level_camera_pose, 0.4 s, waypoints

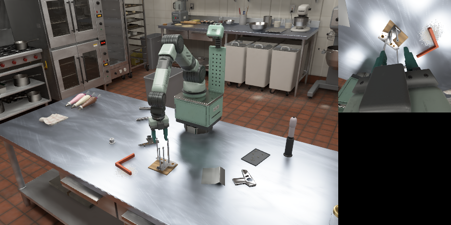R -78 759 1287, 1 100 3, -96 1 -29, 50. Camera 947, -2 43 90, 100 4 0
R481690572501600503404501471050

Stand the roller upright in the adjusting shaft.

R469694608512598516402509517050
